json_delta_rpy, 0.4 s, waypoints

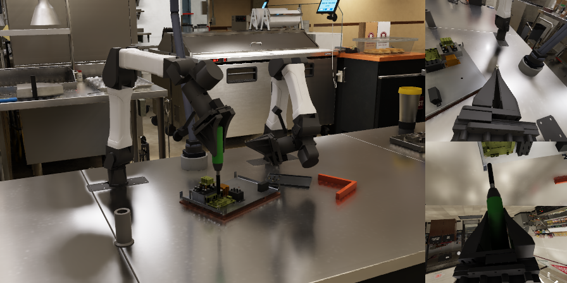R 427 -96 946, 57 30 -77, -47 88 0, 30. L 222 110 891, -28 -93 -25, -96 29 0, 1. Camera 1538 -589 1307, -89 38 -26, 40 92 -2

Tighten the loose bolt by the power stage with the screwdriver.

{"right": {"position": {"x": 0.0, "y": -4.0, "z": -16.6}, "rotation": {"roll": -0.6, "pitch": 1.0, "yaw": -0.3}, "grip": 0.27}, "left": {"position": {"x": 0.1, "y": 0.1, "z": 0.0}, "rotation": {"roll": 0.0, "pitch": -0.1, "yaw": 0.0}, "grip": 0.00}}
